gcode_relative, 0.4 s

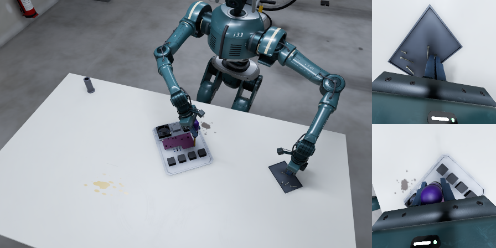R 523 106 147, -12 38 -91, 95 30 0, 32. L 386 558 15, 0 0 -100, -100 4 0, 2. Base. Camera 1160 493 1136, -51 -36 -78, -58 82 0

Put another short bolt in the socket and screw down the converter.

T1 G91 G1 X-0.8 Y-0.6 Z30.3 A0.4 B0.0 C1.0 S0.0
T2 G91 G1 X3.9 Y-27.8 Z27.6 A-3.5 B0.3 C1.0 S0.2
